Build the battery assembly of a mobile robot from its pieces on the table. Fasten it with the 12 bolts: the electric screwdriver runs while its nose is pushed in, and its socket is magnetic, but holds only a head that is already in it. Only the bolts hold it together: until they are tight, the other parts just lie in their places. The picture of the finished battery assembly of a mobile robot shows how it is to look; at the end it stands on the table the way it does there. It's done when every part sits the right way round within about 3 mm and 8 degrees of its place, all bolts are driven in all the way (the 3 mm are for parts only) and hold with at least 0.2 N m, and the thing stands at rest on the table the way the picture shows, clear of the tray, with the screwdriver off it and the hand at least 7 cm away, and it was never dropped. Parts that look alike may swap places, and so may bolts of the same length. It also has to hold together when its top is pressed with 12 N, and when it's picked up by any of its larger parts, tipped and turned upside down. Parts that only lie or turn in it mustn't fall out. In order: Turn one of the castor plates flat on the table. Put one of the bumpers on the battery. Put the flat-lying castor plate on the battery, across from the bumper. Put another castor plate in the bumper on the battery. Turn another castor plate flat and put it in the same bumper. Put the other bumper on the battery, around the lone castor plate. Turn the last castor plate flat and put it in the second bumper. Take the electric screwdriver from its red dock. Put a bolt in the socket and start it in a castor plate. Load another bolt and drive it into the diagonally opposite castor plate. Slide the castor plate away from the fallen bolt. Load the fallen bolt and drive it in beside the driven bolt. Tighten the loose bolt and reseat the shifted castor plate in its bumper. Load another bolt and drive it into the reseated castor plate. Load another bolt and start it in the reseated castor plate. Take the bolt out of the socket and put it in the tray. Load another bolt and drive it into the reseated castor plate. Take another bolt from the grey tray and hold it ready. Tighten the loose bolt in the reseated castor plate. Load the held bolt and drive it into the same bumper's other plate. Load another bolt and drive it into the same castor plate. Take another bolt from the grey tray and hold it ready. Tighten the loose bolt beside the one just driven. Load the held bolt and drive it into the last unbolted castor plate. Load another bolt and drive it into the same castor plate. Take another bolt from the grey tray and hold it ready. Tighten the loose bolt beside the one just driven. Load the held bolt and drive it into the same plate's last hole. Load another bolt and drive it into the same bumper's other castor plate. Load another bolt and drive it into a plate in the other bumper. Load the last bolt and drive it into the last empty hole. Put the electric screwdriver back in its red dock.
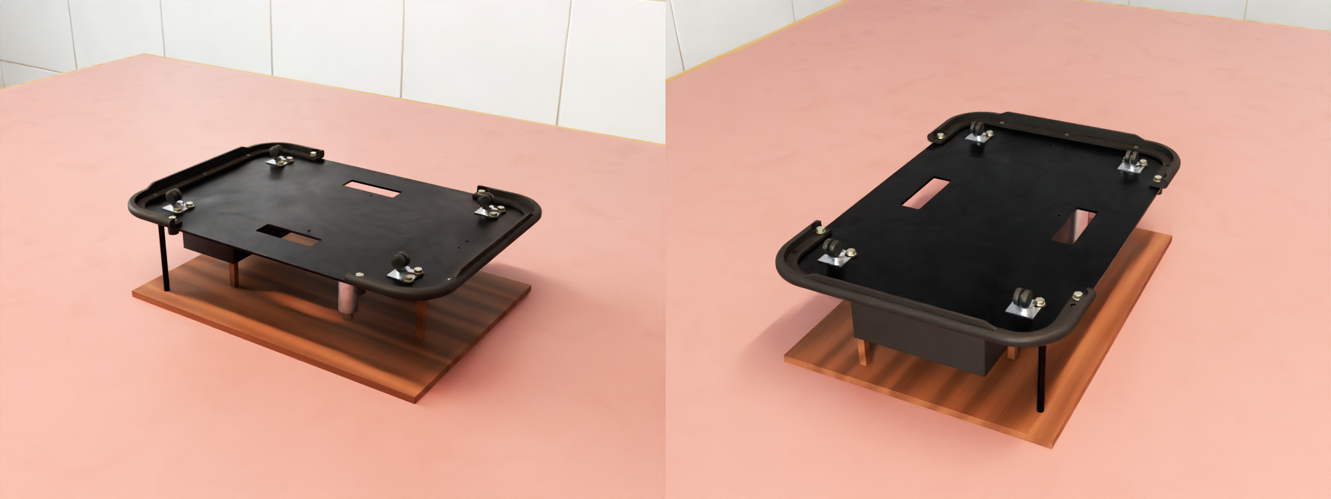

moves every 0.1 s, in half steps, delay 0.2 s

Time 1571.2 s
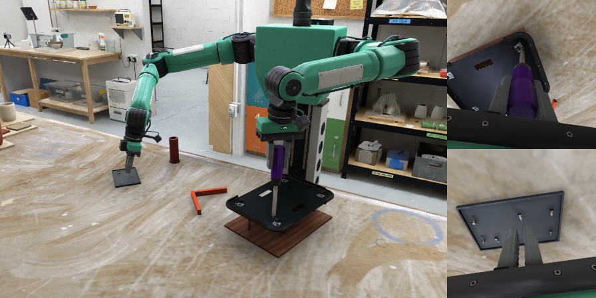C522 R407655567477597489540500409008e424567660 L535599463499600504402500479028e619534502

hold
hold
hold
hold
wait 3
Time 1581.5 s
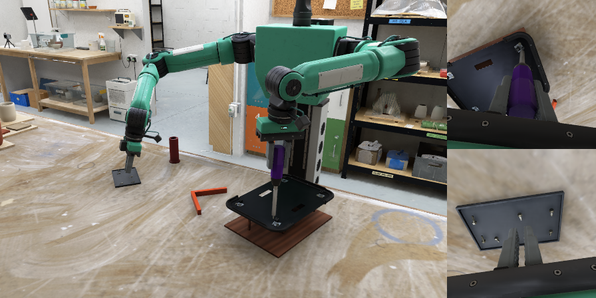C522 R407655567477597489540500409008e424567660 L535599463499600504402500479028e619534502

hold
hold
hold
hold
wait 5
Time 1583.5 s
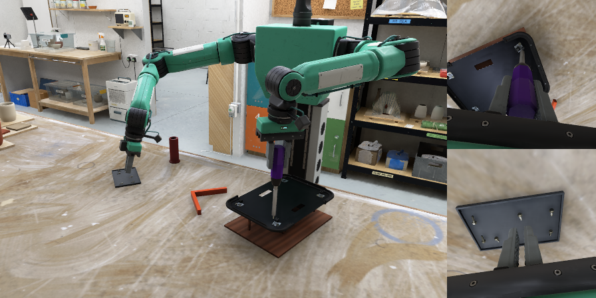C522 R407655567477597489540500409008e424567660 L535599463499600504402500479028e619534502

R502516501499496502500 L501510498
R500516503500496500500 L501510498
R502512501 L503506500
R503508500 L502504501
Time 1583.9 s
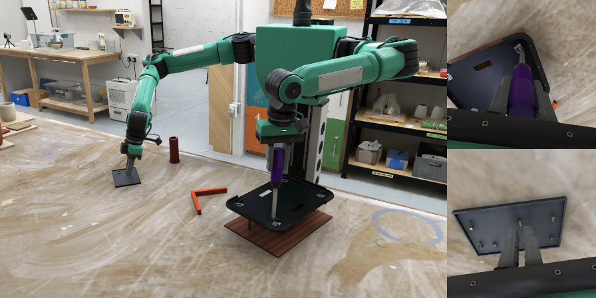C522 R407658567477597489542500409008e424568660 L535601463499600504402500479028e619536502

R503504500
R503502500 L502500501
hold
R502500501500500500497 L504500501
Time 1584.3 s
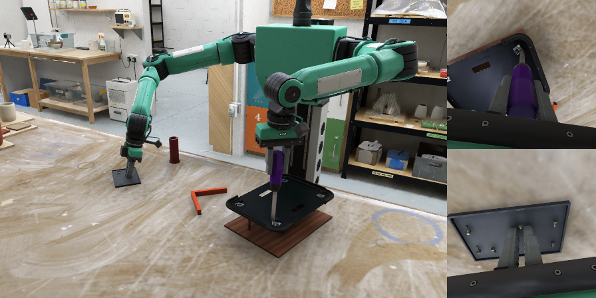C522 R407661567477597488543499410008e424569659 L535603462499600504402500479028e619536502

hold
R502500501500500500497 L504498505
hold
L503496500
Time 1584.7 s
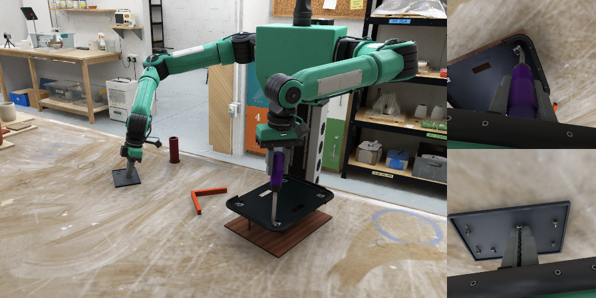C522 R407661567477597488543500410002e424569659 L535603462499600504402500479028e619537502

R503500500500500500506
L504498498
L502498501
L499498504
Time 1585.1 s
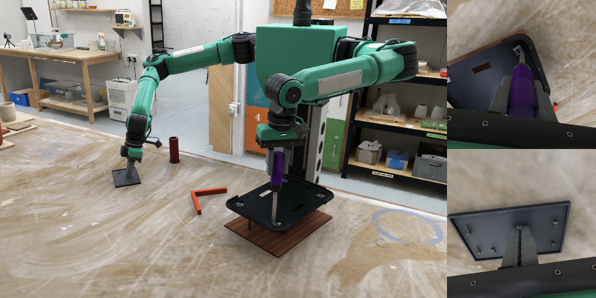C522 R407661567477597489543500410002e424569659 L535603462499600504402500479028e619537502

hold
L502498501
hold
L503500500
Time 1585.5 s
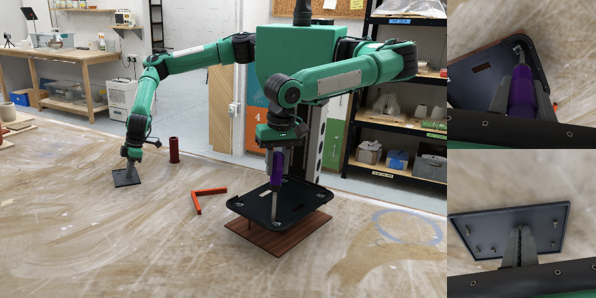C522 R407661567477597489543500410002e424569659 L535603463499600504402500479028e618537502

hold
L505500504
L506500505
L506500505
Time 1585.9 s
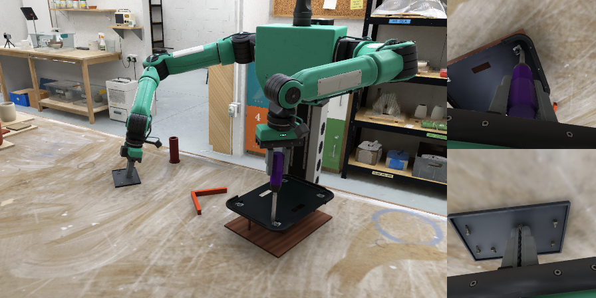C522 R407661567477597489543500410002e424569659 L535603462499600504402500479028e618537502

hold
hold
hold
hold
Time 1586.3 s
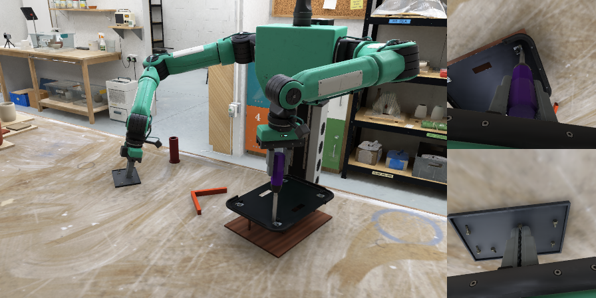C522 R407661567477597489543500410002e424569659 L536604463499600504402500479028e619537502

hold
hold
hold
hold
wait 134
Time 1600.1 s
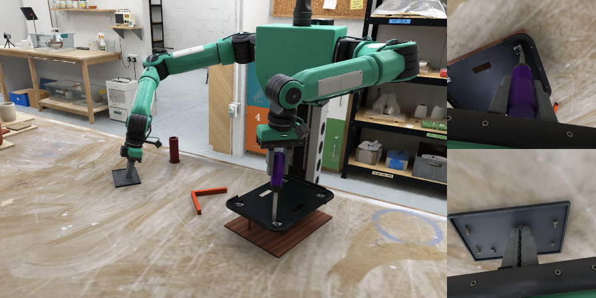C522 R407661567477597489543500410002e424569659 L536604463499600504402500479028e619537502

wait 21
R503494500
R503488500 L503500500
R504478501 L503504500
R509472502501502498500 L503506500
R521466495502506494500 L503504500
R533464489504510488500 L503508500
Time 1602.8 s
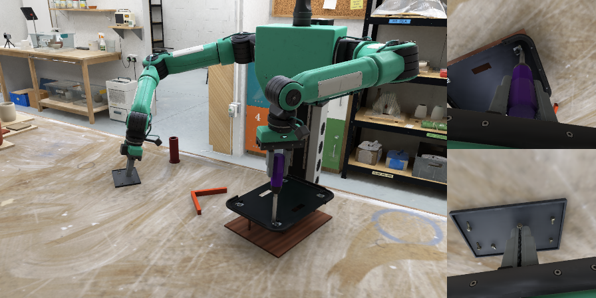C522 R407658567477597489543500410002e424568659 L536605463499600504402500479028e619537502

R549466481507514480500 L504508501
R568470476509518474500 L506506502
R587476467511522468500e505502446 L505506504
R597480460510526463500 L503506502
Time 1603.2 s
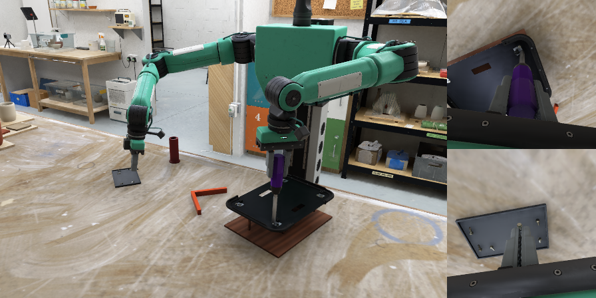C522 R416651564488599494535499406002e424567657 L536605463499600504402500479028e619538502

R602480456508530459500 L500506500
R602480456507530458500
R604478453505530456500 L503504500
R606474451502530457500 L507504500
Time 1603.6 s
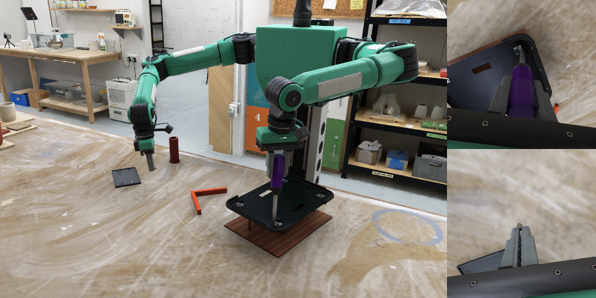C522 R436647555515599500515498401002e425568647 L536605463499600505402500479028e619538502

R605472449499530457500 L506506502
R606472447498530456500 L502506504
R604474447495530456500e517530477 L500504503
R601478448491530458500 L502504501
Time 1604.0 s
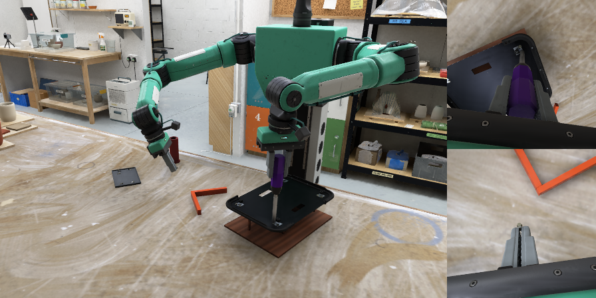C522 R459641544546589495491499400002e428574639 L536605463498600504402499479028e620538502

R599478447488530459500
R596478447487530460500
R587478450486528462500
R571478455485524466500
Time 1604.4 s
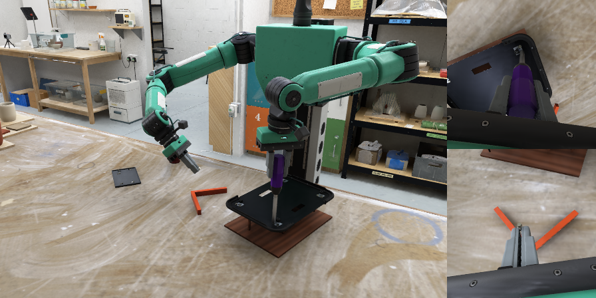C522 R481637532568570478469499405002e432581636 L536605463499600504402500479028e619538502

R559482464487520473500
R547486473490516480500
R531492481492512487500
R520494490496508492500
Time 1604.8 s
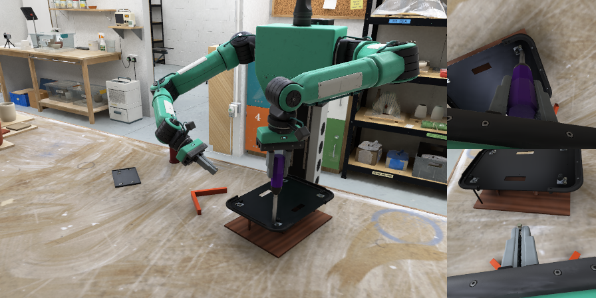C522 R495633523577550460454500411002e436591636 L536605463499600504402500479028e619538502

R510496497
hold
hold
hold
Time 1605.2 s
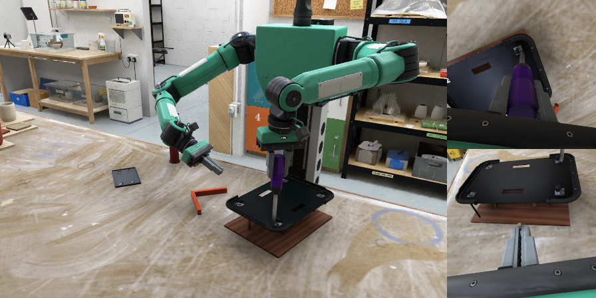C522 R499632521577545455449501414002e438594637 L536605463499600504402500479028e619538502

hold
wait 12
L503506502
hold
L503506502
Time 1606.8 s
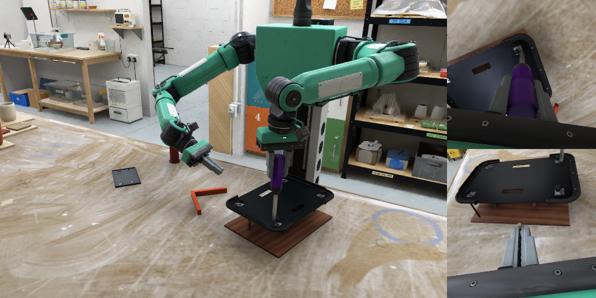C522 R499632521577545455450501414002e438594636 L536605463499600504402500479028e619538502

hold
hold
L502508504
hold
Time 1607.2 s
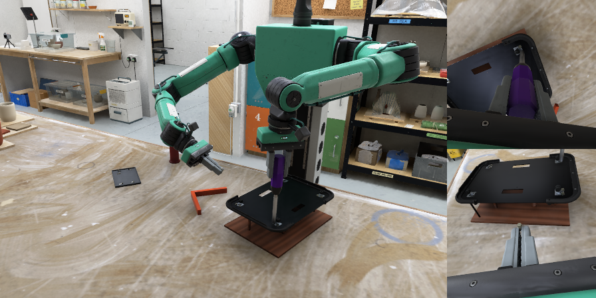C522 R499632521577545455450501414002e438594636 L536605463498600504402499479028e620538502

L502508501
hold
L502508501
hold
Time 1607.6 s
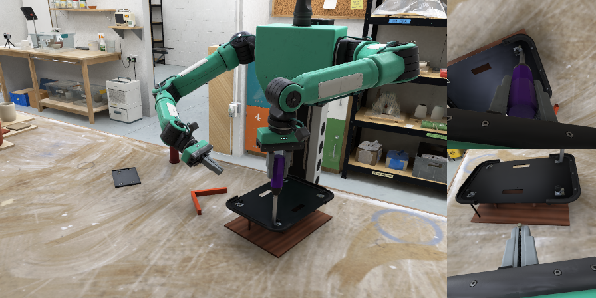C522 R499632521577545455450501414002e438594636 L536606463499600504402500479028e619538502

hold
hold
hold
hold
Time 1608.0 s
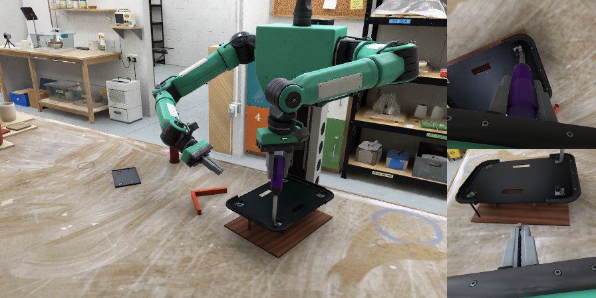C522 R499632521577545455450501414002e438594636 L536606463499600504402500479028e619538502

hold
hold
hold
L502508501
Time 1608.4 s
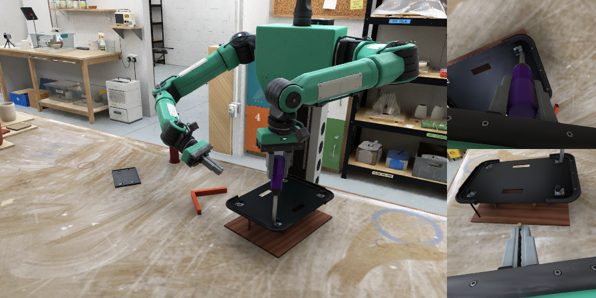C522 R499632521577545455450501414002e438594636 L536606463499600504402500479028e619538502

hold
hold
hold
hold
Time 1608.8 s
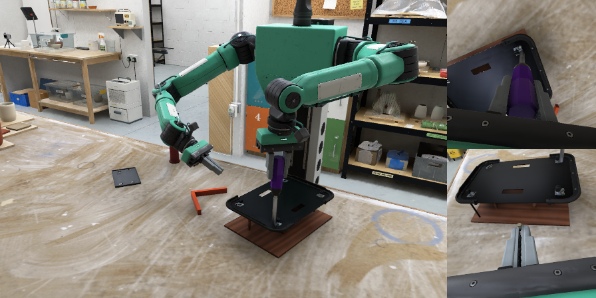C522 R499632521577545455450501414002e438594636 L536606463499600504402500479028e619538502

hold
hold
hold
hold
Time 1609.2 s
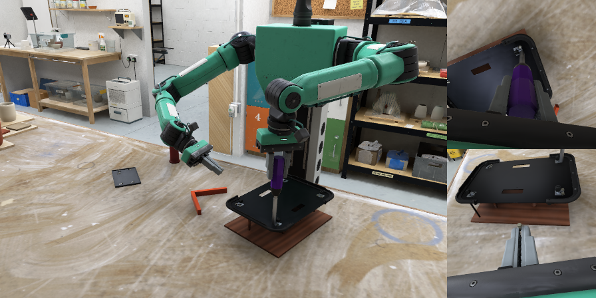C522 R499632521577545455450501414002e438594636 L536606463499600504402500479028e619538502

hold
hold
hold
hold
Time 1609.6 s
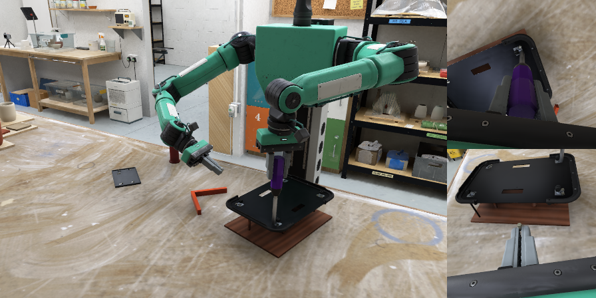C522 R499632521577545455450501414002e438594636 L536606463499600504402500478028e619538502

hold
hold
hold
hold
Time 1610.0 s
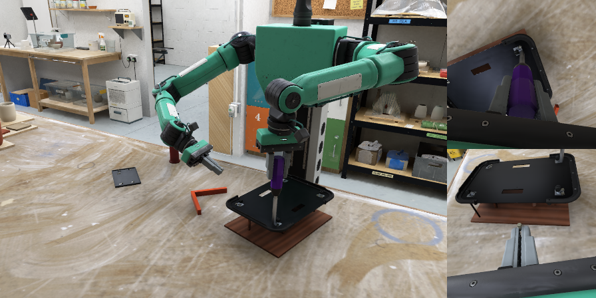C522 R499632521577545455450501414002e438594636 L536606463499600504402500479028e619538502

hold
hold
hold
hold
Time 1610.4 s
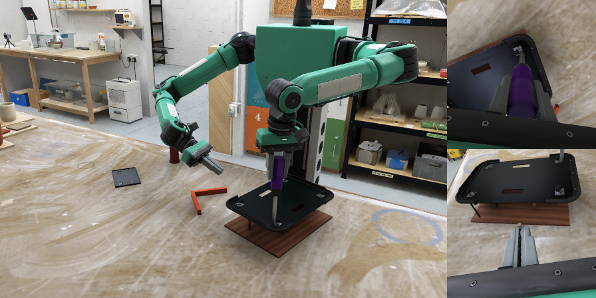C522 R499632521577545455450501414002e438594636 L536606463499600504402500479028e619538502

hold
hold
hold
hold
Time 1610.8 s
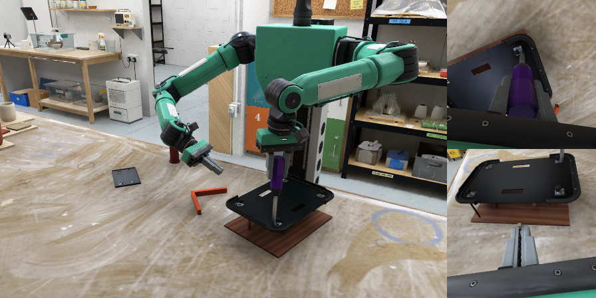C522 R499632521577545455450501414002e438594636 L536606463499600504402500479028e619538502

hold
hold
hold
hold
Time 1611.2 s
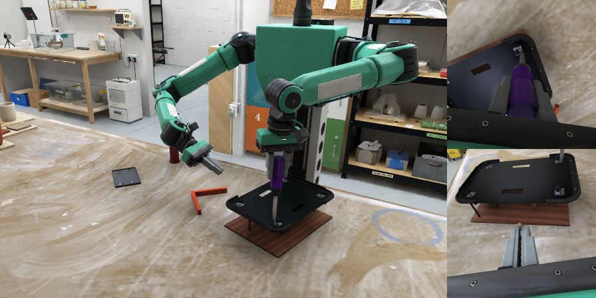C522 R499632521577545455450501414002e438594636 L536606463499600504402500479028e619538502

hold
L500502503
L500498503
L502494504
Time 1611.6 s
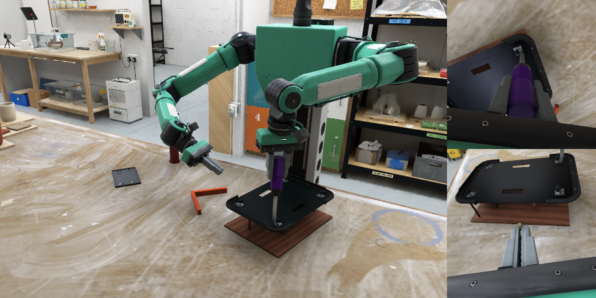C522 R499632521577545455450501414002e438594636 L536606463499600504402500479028e619538502

L503492502
R502498501 L503490502
L500488503
L502484504
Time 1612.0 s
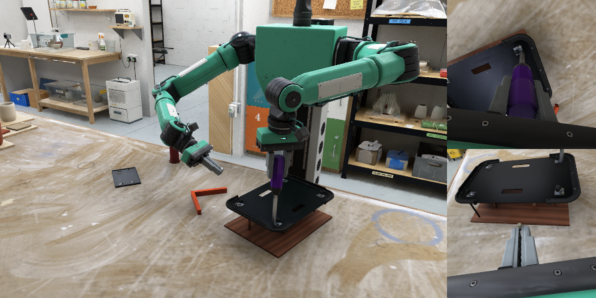C522 R499632521577545455450501414002e438594636 L536606463499600504402500479028e620538502

L502480504
L503482502
L503486500
L503488500
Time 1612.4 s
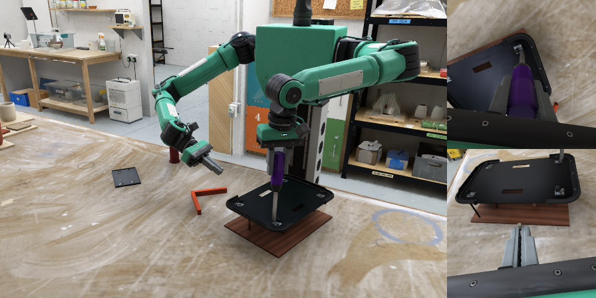C522 R499632521577545455450500414002e437594637 L536603463499600504402500479028e620537502

L503486502
L504486505
L505486506
L506486505
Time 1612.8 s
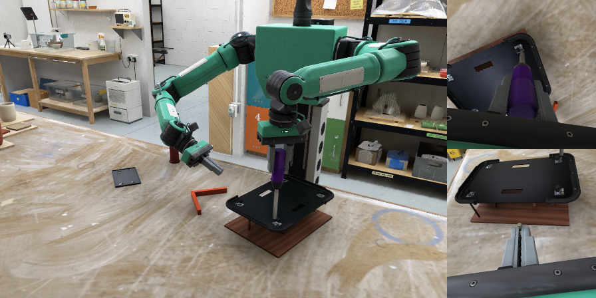C522 R499632521577545455450501414002e438594636 L536601463499600504402500479028e620536502

L506486505
L506488505
L506488505
L504490505
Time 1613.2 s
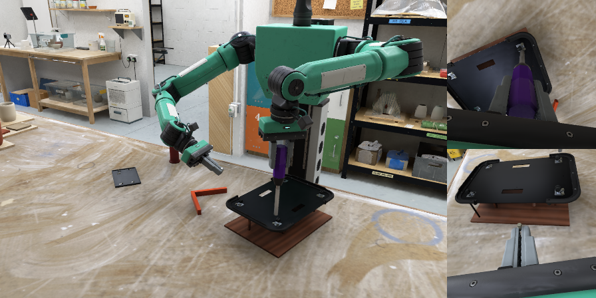C522 R499632521577545455450501414002e438594636 L537599464499600504402500479028e621534502

hold
hold
hold
hold
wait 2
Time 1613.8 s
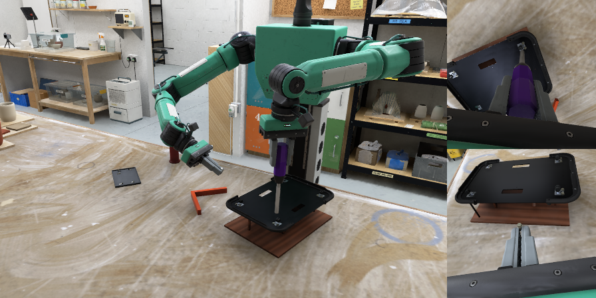C522 R499632521577545455450501414002e438594636 L537598464499600504402500479028e622534502

L502496501
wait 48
L502498501
L503500500
L504504495
L506508489
L505512486
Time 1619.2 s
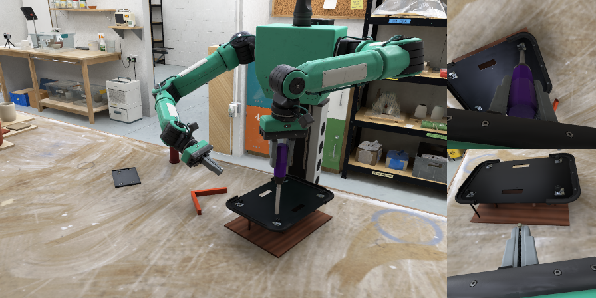C522 R499632521577545455450501414002e438594636 L538598464499600504402500479028e622534502

L506516489
L504516495
L501512498
L500506500
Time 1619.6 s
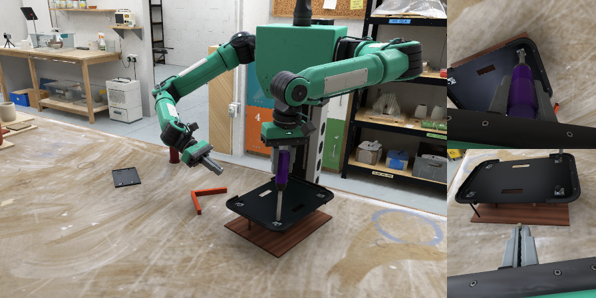C522 R499632521577546455450501414002e438594636 L538602461499600504402500479028e621536502

L502502501
hold
L502498504
L504498505
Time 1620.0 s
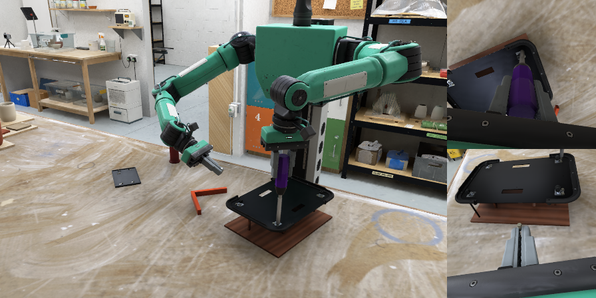C522 R499632521577545455450501414002e438594636 L538604460499600504402500479028e621537502

L505498504500498500500
L503498502500496500500
L498498503500492500500
L498498503500492500500
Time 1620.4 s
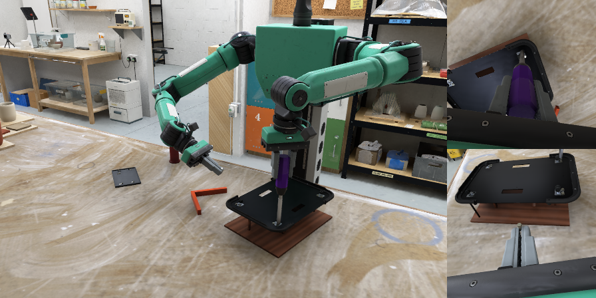C522 R499632521577545455450501414002e438594636 L539604461499600504403500478028e621538502

L502496501500494500500
L504496501500498500500
L504496501500506500500
L502496504500514500500
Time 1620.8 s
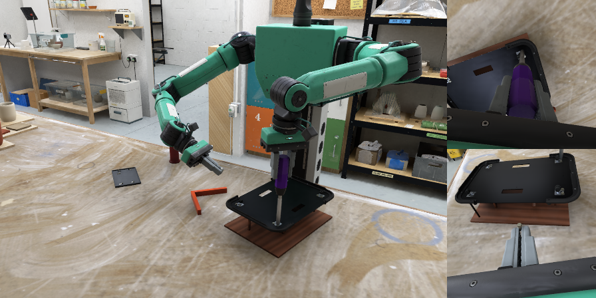C522 R499632521577545455450501414002e438594636 L538605461499600504404500473028e621538502

L498496506500520500500
L498496503e486498502
L502498501500496500500
L504498501500490500500
